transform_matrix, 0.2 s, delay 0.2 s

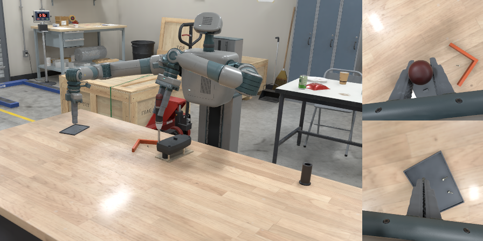R 590 -517 40, 3 0 -100, 36 93 1, 2. L 617 94 223, 33 -11 -94, -35 -94 -1, 33. Camera 1917 1129 730, -78 -54 -31, -58 81 3
right matrix: -0.932 0.361 0.034 0.590 0.361 0.933 -0.004 -0.517 -0.034 0.008 -0.999 0.040; gripper: 0.002
left matrix: 0.879 -0.345 0.330 0.617 -0.326 -0.938 -0.113 0.094 0.349 -0.008 -0.937 0.223; gripper: 0.033

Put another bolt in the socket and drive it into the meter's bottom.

right matrix: -0.833 0.548 -0.070 0.579 0.521 0.821 0.234 -0.446 0.186 0.158 -0.970 0.117; gripper: 0.000
left matrix: 0.879 -0.345 0.329 0.616 -0.325 -0.939 -0.116 0.095 0.349 -0.005 -0.937 0.213; gripper: 0.015
